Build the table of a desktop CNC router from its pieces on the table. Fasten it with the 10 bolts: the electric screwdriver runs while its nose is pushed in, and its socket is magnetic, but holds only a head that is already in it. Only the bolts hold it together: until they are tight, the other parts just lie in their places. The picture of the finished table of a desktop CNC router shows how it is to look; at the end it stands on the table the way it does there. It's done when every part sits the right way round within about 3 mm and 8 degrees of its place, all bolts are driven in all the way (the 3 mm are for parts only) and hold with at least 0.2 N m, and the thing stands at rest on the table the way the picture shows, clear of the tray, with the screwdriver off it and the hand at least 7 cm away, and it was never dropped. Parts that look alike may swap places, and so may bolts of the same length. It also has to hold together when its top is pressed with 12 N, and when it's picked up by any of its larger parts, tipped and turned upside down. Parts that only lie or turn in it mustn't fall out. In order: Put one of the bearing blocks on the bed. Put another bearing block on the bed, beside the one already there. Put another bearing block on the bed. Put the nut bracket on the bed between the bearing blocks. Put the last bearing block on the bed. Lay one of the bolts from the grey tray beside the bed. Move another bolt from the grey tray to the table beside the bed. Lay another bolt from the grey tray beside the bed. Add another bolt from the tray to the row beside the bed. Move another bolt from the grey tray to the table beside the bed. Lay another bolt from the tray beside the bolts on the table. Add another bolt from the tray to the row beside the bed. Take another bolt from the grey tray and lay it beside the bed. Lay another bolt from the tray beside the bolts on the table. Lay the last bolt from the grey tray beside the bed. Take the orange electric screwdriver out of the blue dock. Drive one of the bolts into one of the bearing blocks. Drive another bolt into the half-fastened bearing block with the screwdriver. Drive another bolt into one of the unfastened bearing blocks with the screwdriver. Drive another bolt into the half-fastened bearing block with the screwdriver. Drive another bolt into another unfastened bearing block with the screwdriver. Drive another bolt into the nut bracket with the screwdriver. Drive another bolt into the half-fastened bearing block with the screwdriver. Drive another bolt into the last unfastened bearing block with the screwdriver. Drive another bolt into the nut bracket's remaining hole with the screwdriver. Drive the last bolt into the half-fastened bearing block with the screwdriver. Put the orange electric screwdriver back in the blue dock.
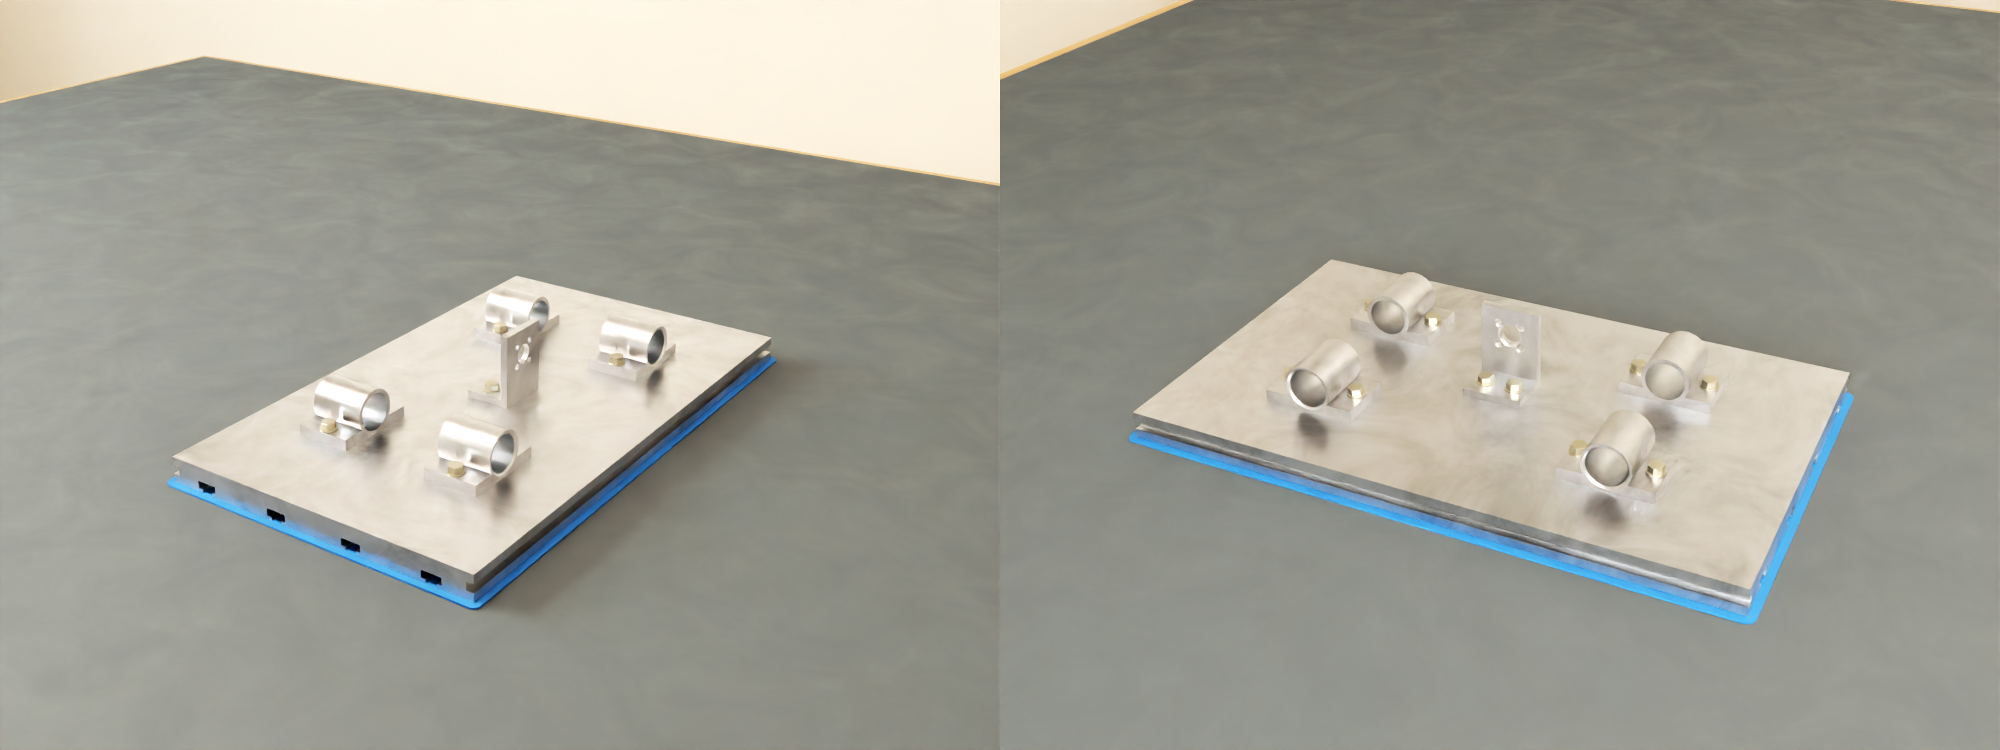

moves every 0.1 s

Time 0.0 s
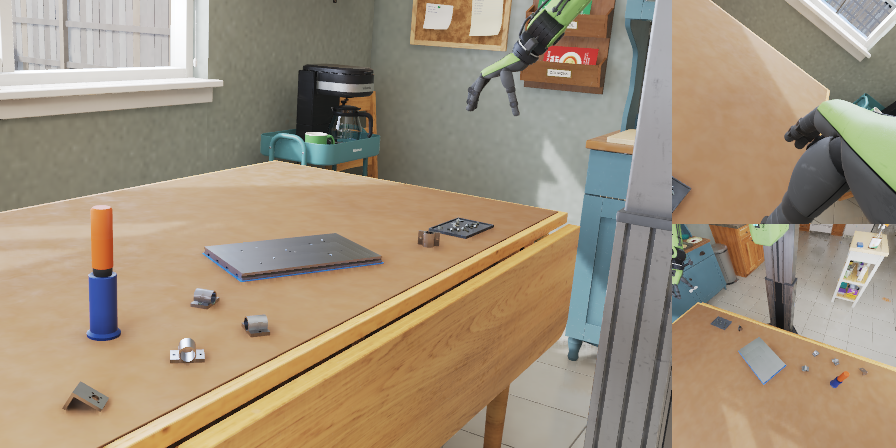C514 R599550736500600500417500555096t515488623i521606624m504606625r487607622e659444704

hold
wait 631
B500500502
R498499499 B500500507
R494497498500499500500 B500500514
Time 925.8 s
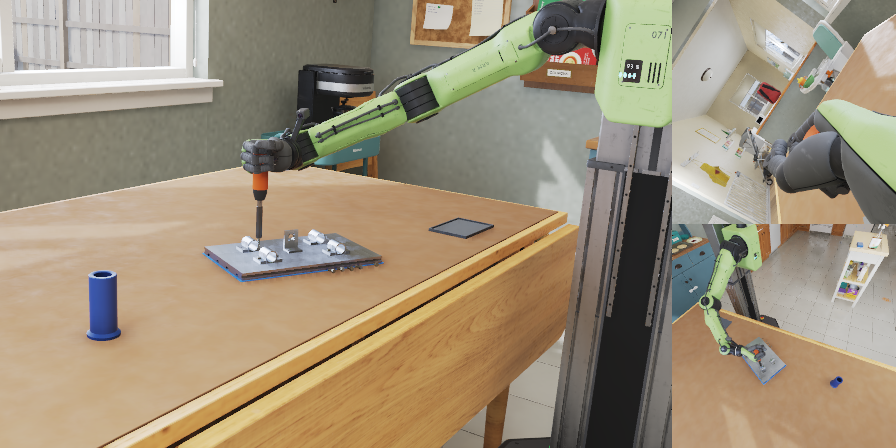C514 R474565613529496404404501471000t535564602i520538568m505537567r490534561e548542685

hold
Rm500509491
hold
hold
Rm501509490
Rr500508493
Ri501509489
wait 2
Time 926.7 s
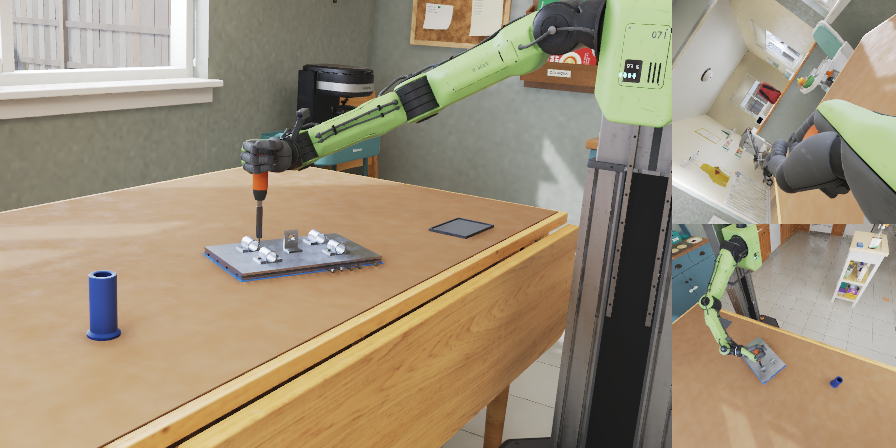C514 R474565613529496404404501471000t535564602i520538568m506537567r491534561e548542685

R500501501
R500503502m500509490
R500503502
R499501501501501500500
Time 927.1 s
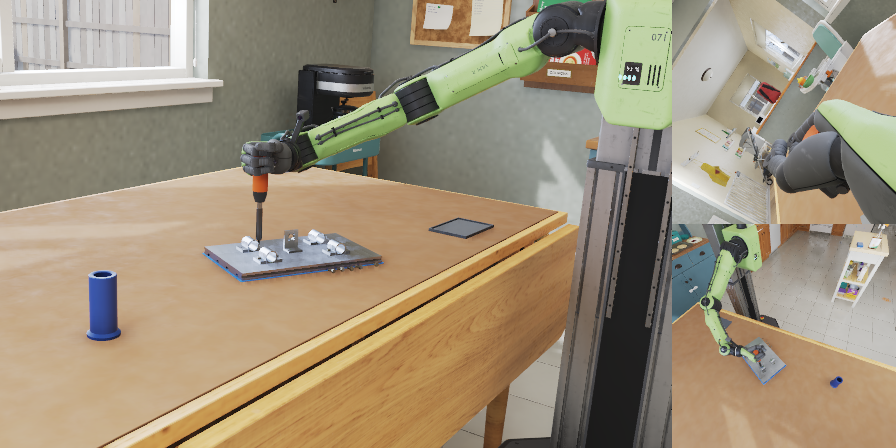C514 R474566613529496404404501471000t535564602i520538568m506537567r491534561e548543685

hold
hold
hold
R501500500
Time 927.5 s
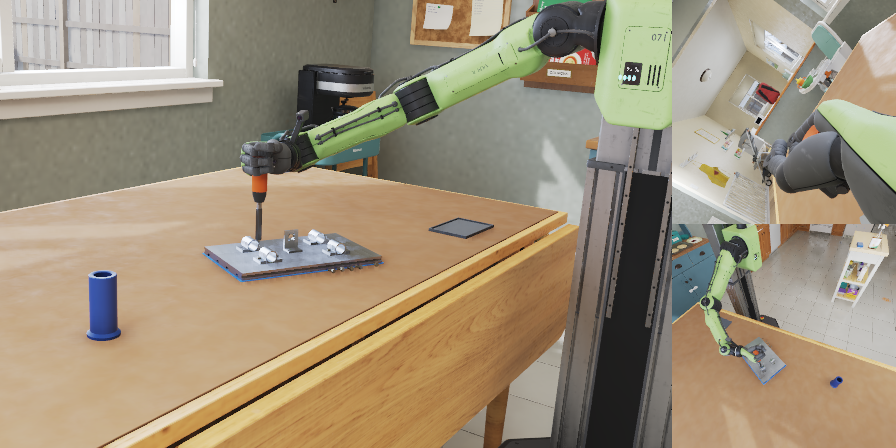C514 R474566613529496404404501471000t535564602i520538568m506537567r491534561e548543685

hold
hold
R501500499
R501501499m499509490r499508494
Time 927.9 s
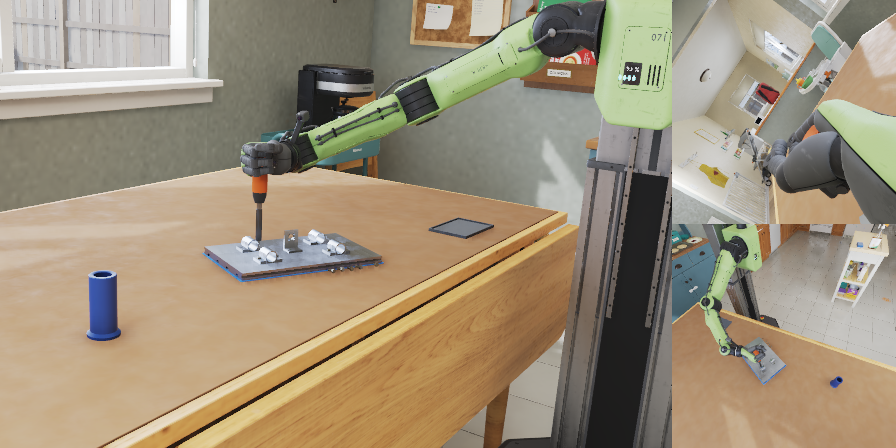C514 R474567613529496404404501471000t535564602i520538568m506537567r491534561e548543685

R501503499501501501500
R501503499
R501503498500501500500
R501503498500501500500m500509490
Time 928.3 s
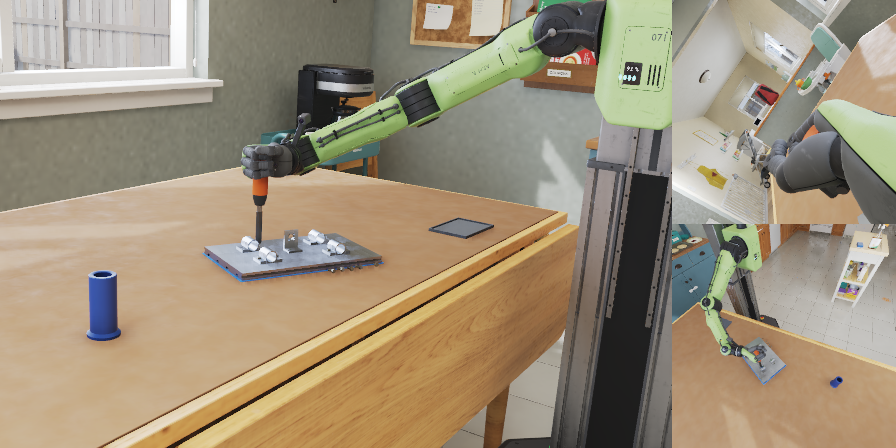C514 R474568612527497404404500473000t535564602i520538568m505537567r490535561e548544684

R501504499500501500500
R500504499
R500505499500501499500
R500504500499501499500
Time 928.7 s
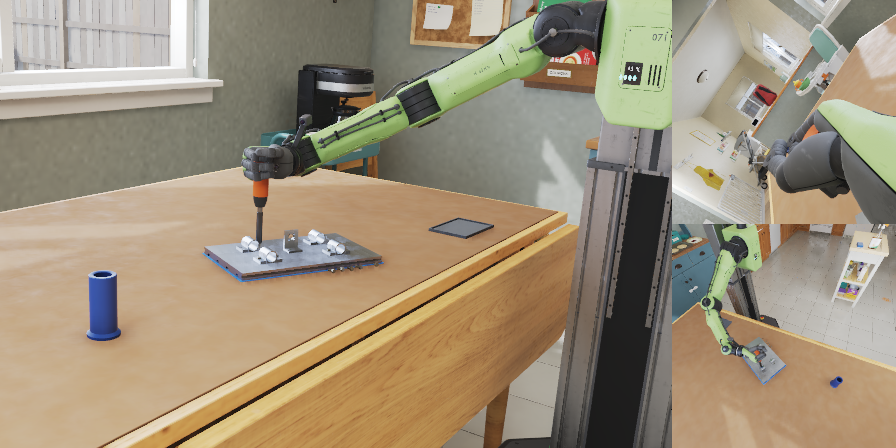C514 R474569612527498404404500473000t535564602i520538568m505537567r490535561e549544685

R500504500i501509489
hold
R499504500499501499500m501509490
R499504501
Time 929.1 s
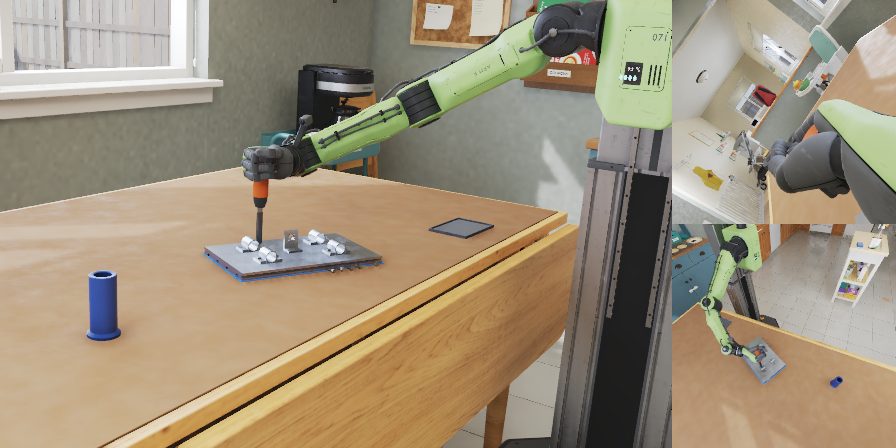C514 R474569612526498403403500474000t535564602i520538568m505537567r490535561e549544684

R500504501r499507493
hold
hold
R500504501
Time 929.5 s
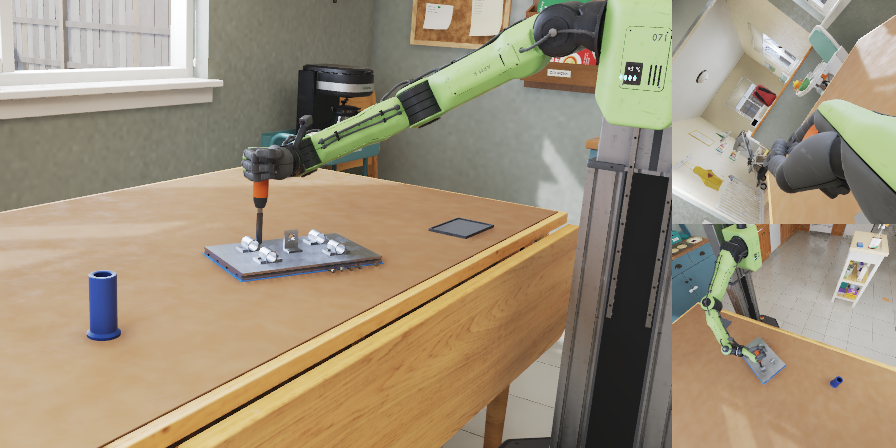C514 R474569612526498404403500474000t535564602i520538568m506537567r490534561e549544684

hold
Rm500509490
hold
hold
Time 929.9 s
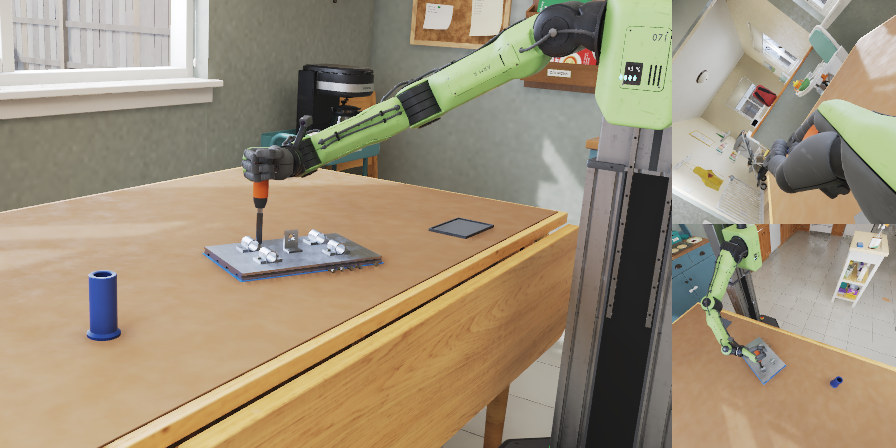C514 R474569612526498404403500474000t535564602i520538568m506537567r490534561e549544684

R500504500m499509490
hold
R499504501
R499504501r500508494
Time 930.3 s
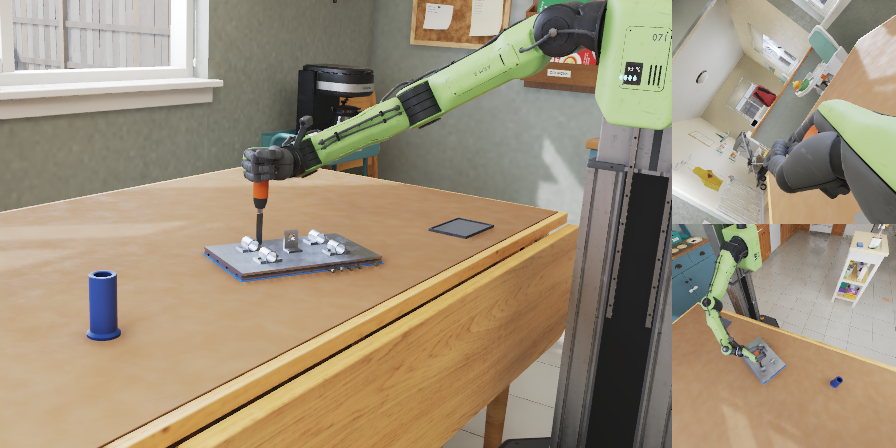C514 R474569612526498403403500474000t535564602i520538568m505537567r490534561e549544684

R499504500498501499500
hold
R500504501
Rr499508494
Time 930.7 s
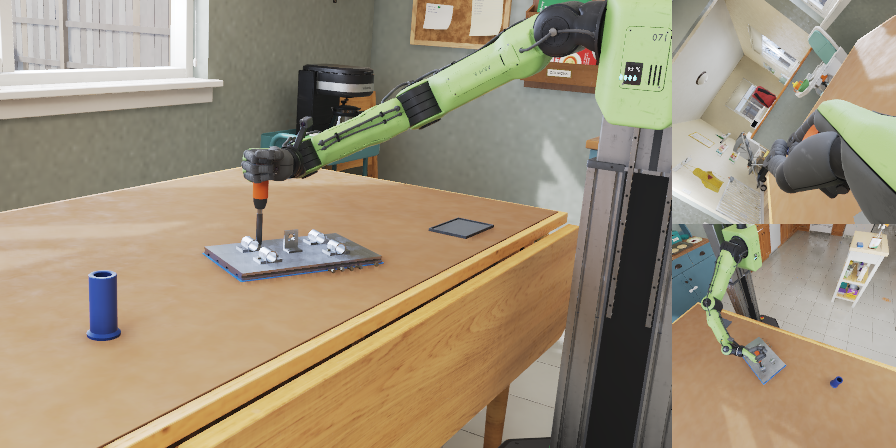C514 R474570612526498403403500474000t535564602i520538568m505537567r491534561e549545684

R500504500499501499500
R500504500m500509490
R500504501
R500504501
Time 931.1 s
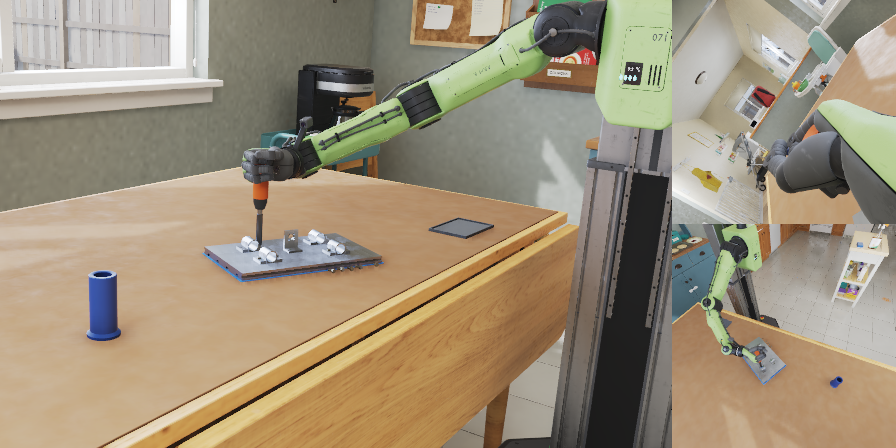C514 R474570612525498403403500475000t535564602i520538568m505537567r491534561e549545684

hold
R500505500
Rm501509489
hold
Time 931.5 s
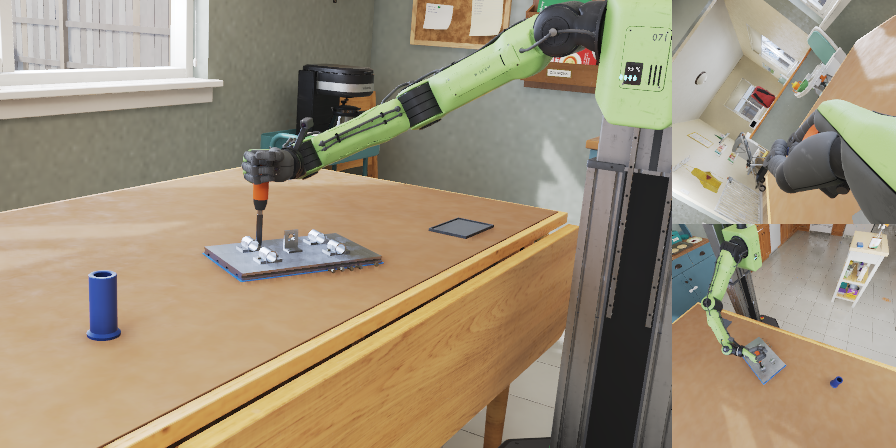C514 R474570612525498403403500475000t535564602i520538568m506537567r491534561e549545684

hold
hold
R500504500498501499500m500509490
hold
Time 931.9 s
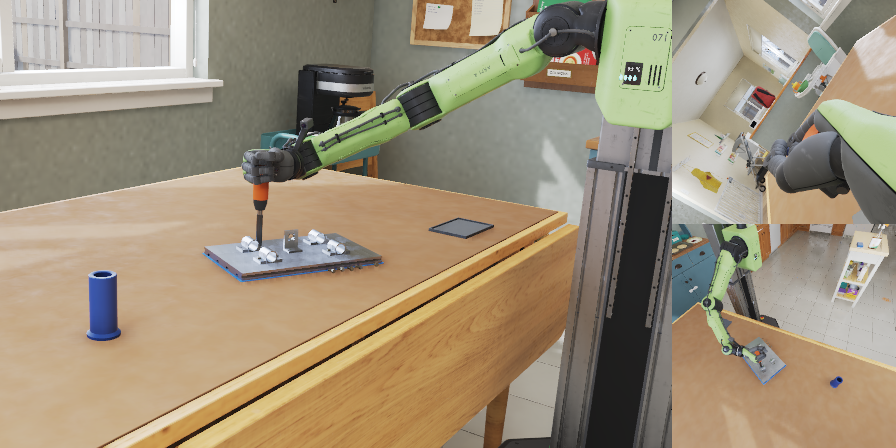C514 R474570612525498403403500475000t535564602i520538568m506537567r491534561e549545684

hold
hold
hold
hold
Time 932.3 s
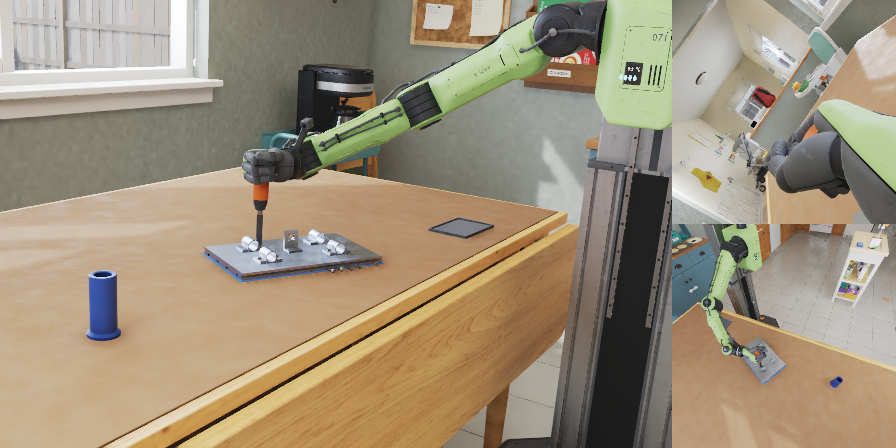C514 R474570612525498403403499475000t535564602i520538568m505537567r491534561e549545684

Rm499509490
hold
hold
hold
hold
Ri501509490
hold
hold
Rm500509490
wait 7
Rm501509491
hold
hold
hold
Ri501508489m500509490
hold
hold
hold
hold
Rm499509490
hold
hold
hold
hold
Ri502508489
Rm500509490
hold
hold
R499502501
R499501501
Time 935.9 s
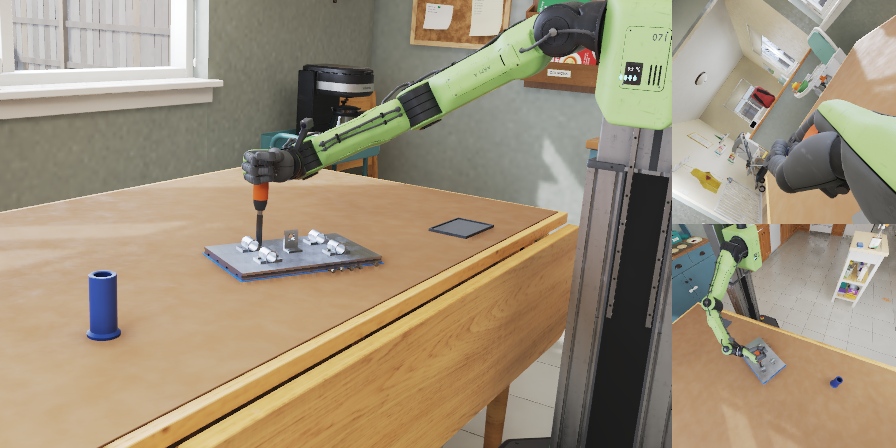C514 R474570612525498403403500475000t535564602i520538568m505537567r491534561e549545684

R499499502498500499500i501508489
R499497502499499499500
R500495502499499499500
R500492501499498500500r499507493
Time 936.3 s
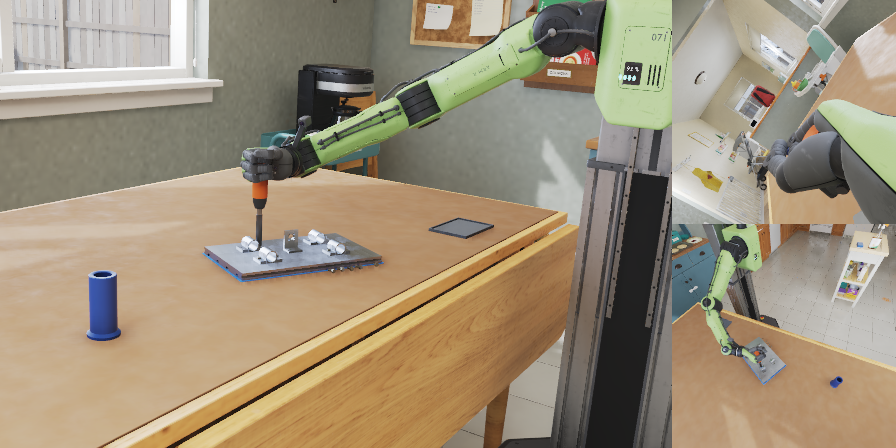C514 R474569613526497403403501474000t535564602i520538568m505537567r490535561e549544684

R502488501499497501500
R504487501500496501500
R504487502501495500500
R504486502501494500500
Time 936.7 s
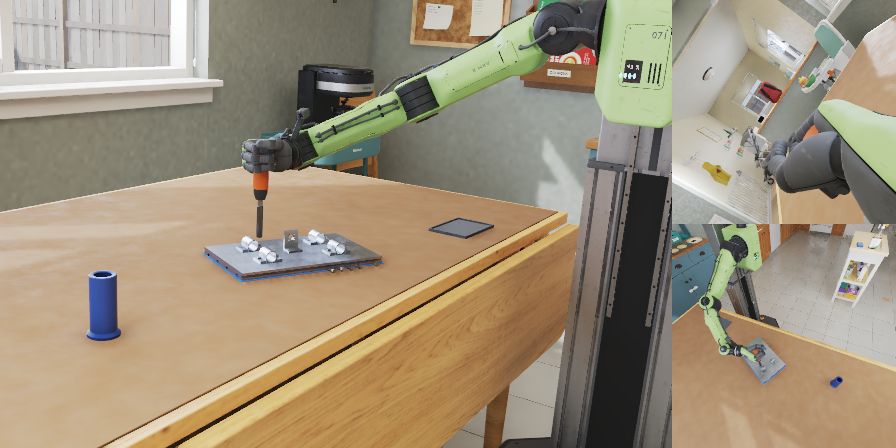C514 R475564613531496405405501469000t535564602i520538568m505537567r490534561e548541685

R506485502501493500500
R507484502501493500500m501509490
R505489497501496502500i501509489
R501496489502500504500
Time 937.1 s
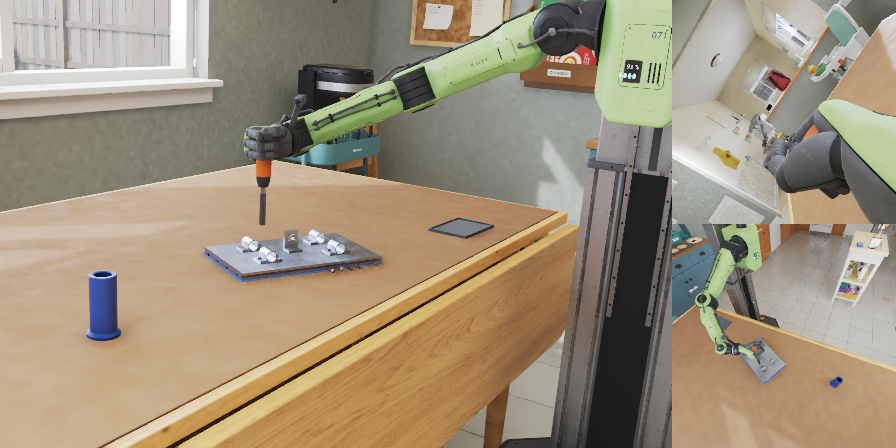C514 R477559614539497408408500461000t535564602i520538568m506537567r490534561e546536687

R500501480504503507500
R501502474505504509500
R503503469505505511500r500508494
R504502464504506513500m500509490
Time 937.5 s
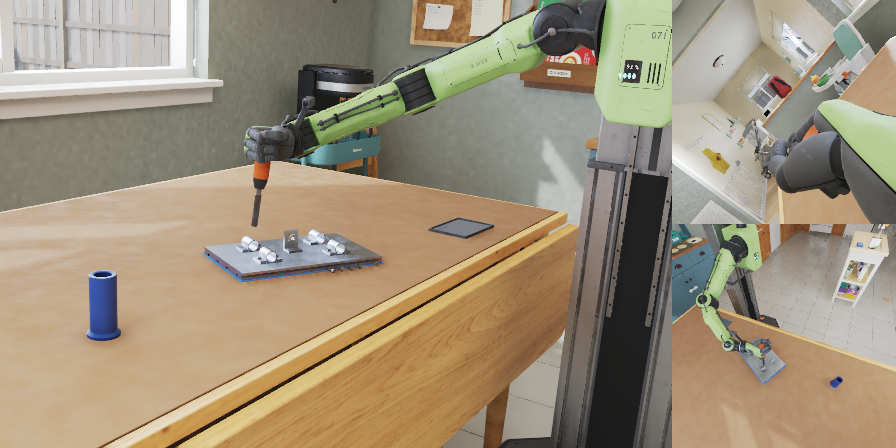C514 R478560605534505406406492466000t535564602i520538568m506537567r490534561e547538686

R506501459504507514500
R509500455503509515500
R512499452503509516500
R513498451502509516500
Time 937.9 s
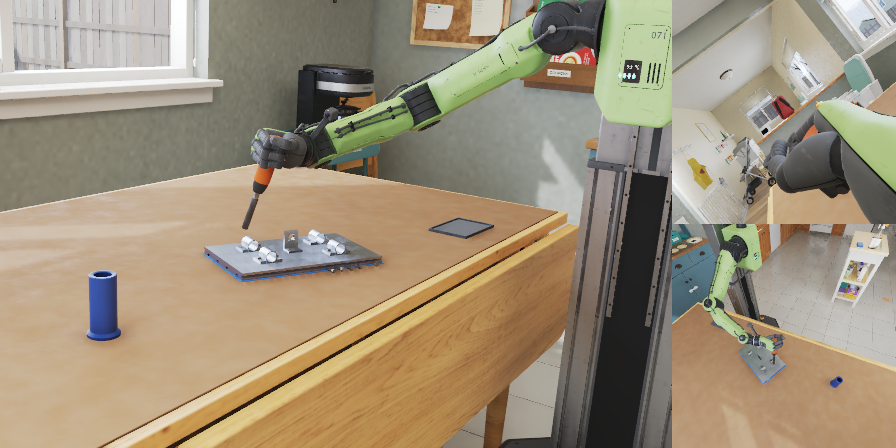C514 R482561585519515403407471477000t535564602i520538568m506537567r491534561e549547682

R515498451502510515500
R518497450503510514500
R523500451505510512500m499509490
R525503453507509510500
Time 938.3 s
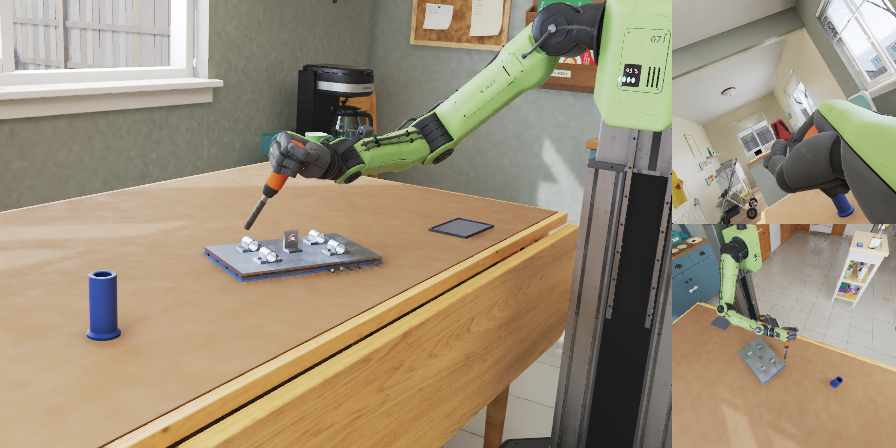C514 R489561563501521402413453489000t535564602i520538568m506537567r491534561e556563669

R527510458510508509500
R529517462513507507500
R530524471516506504500
R530530480518504503500e530515480
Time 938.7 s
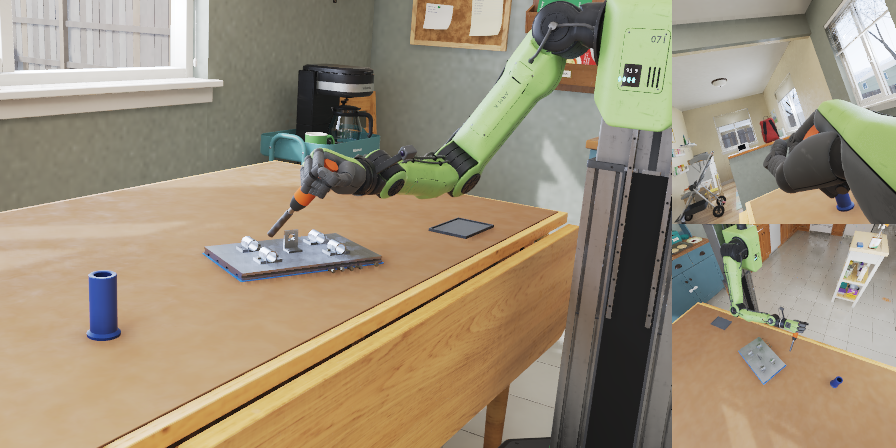C514 R501568547487536408417446490000t535564602i520538568m505537567r491534561e568575654

R530535491519503501500
R529537499519501500500m500509489
R529539505518501499500r499508493
R528539509518500498500
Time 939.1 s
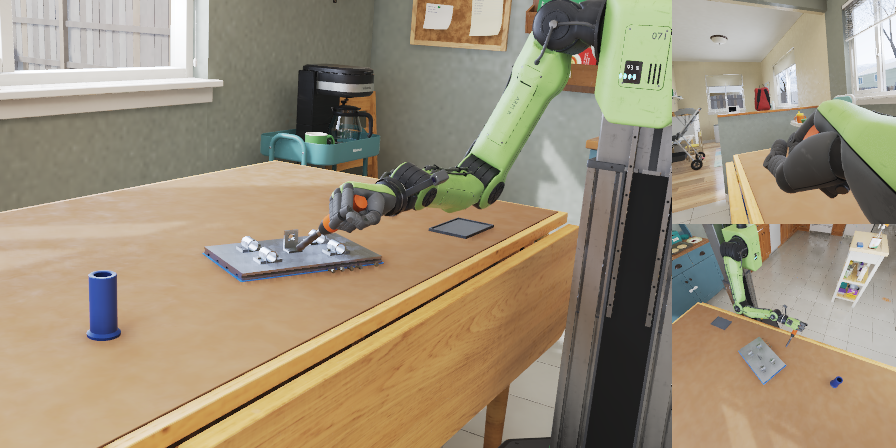C514 R512585546484559421417449478000t535564602i520538568m505537567r491534561e579579651

R527537513518499498500
R526535516518499498500m501509490
R524532517516499497500
R521529516514499497500
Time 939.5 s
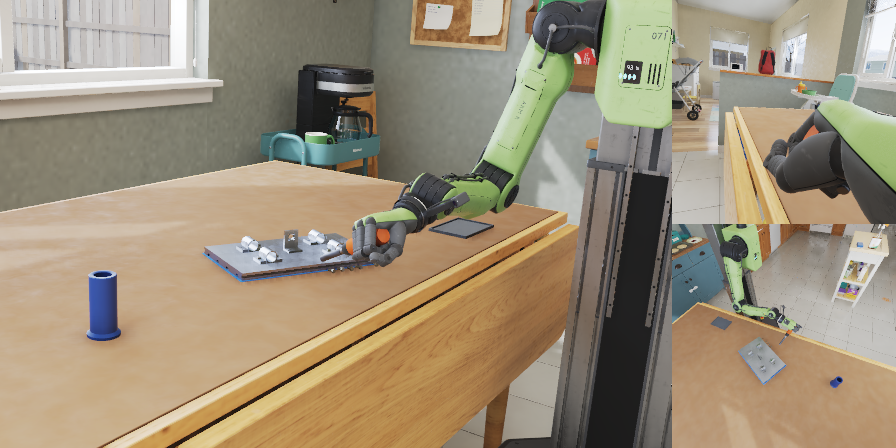C514 R522601554487577438416458466000t535564602i520538568m506537567r490534561e587582655

R517525515512499498500
R514520515511499498500m500509490
R513517514510499498500
R511514511508499499500r499508494
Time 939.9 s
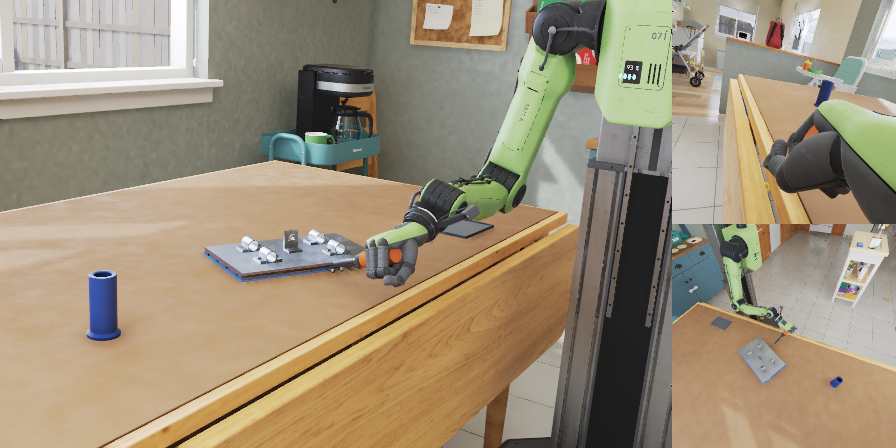C514 R529611561490586451415467458000t535564602i520538568m506537567r490534561e591582659

R507509507505499499500
hold
hold
R500499500501500500500
hold
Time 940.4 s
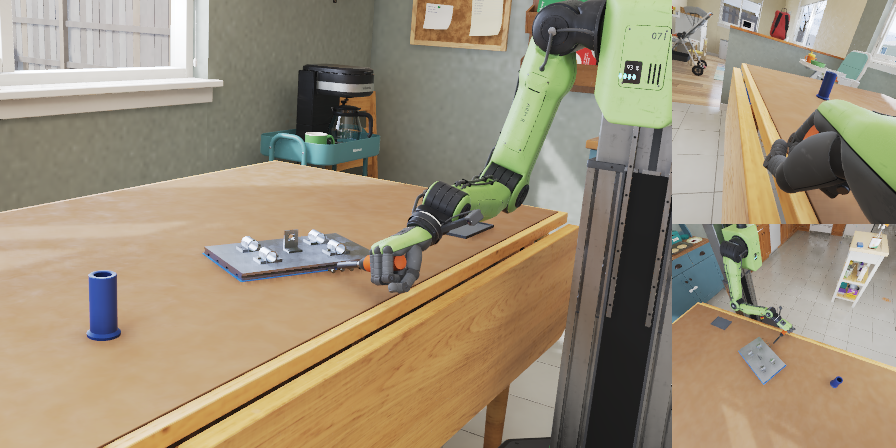C514 R530613563491588454416469456000t535564602i520538568m506537567r490534561e593582660

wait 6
Rr500508493
Rm499509490
hold
hold
hold
hold
hold
Rm500509491
hold
hold
hold
Rm501509490
hold
hold
hold
hold
Rm500509490r499508494
hold
hold
hold
hold
Ri501508489
hold
R499498501500500500500
R499496501498501500500
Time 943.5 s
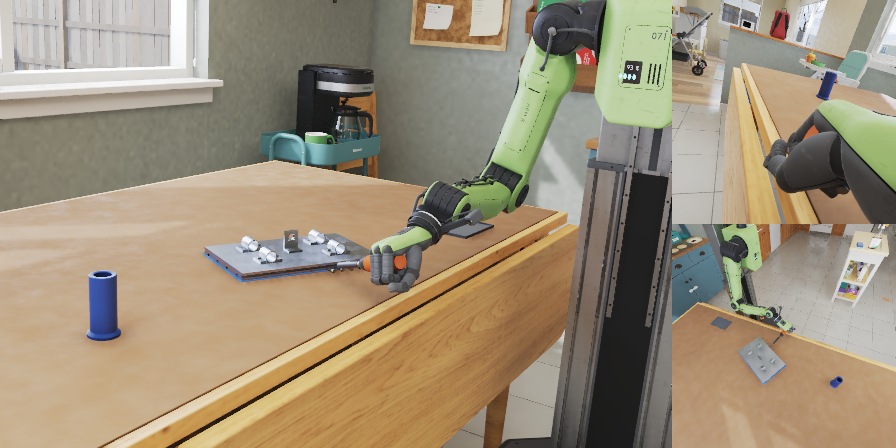C514 R530613563491588454415469457000t535564602i520538568m506537567r490535561e593582660

R499494501496501501500
R499494500496500501500m499509490
R499495500497500501500r499507493
hold
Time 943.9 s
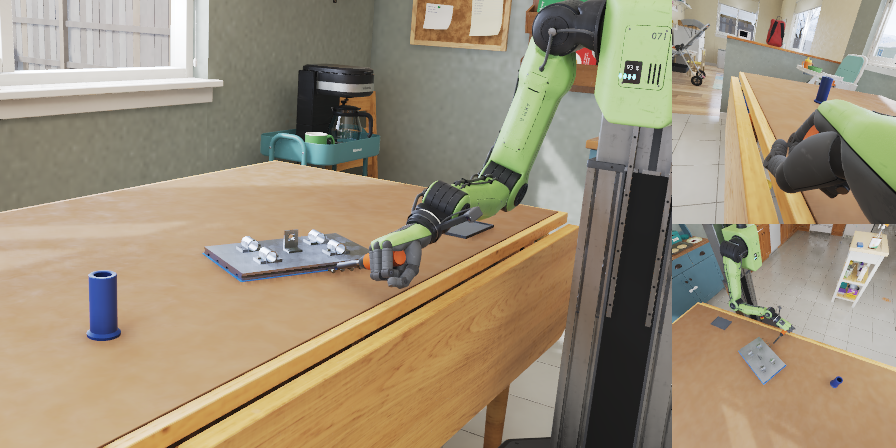C514 R530611563491585449415466459000t535564602i520538568m505537567r490534561e592582662

hold
Rm500509490
hold
hold
hold
hold
Rm501509490
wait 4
Rr500508494
hold
hold
hold
Rm500509489
R501499502499499501500
R503498506495497504500
